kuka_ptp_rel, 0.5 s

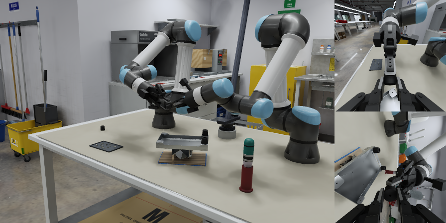R joints -5 -7 133 114 23 -12, 430 -93 244, -1 92 -39, 0 39 92, 26. L joints 16 12 129 174 27 -54, 430 -44 238, 0 -92 -38, -100 0 0, 25. Camera 1437 778 503, -74 -63 -22, -65 76 0

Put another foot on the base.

R: PTP_REL {A1 -0.01, A2 -0.09, A3 -0.09, A4 -0.18, A5 0.06, A6 0.02}
R: GRIP(48.4)
L: GRIP(0.0)
